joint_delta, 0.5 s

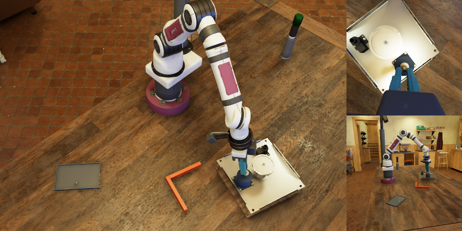R joints 18 31 101 4 46 -71, 437 -99 888, 20 11 -97, 50 -87 0, 10. Camera 673 -657 1880, -42 44 -79, 70 71 2

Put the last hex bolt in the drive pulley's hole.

R553462531485527550500
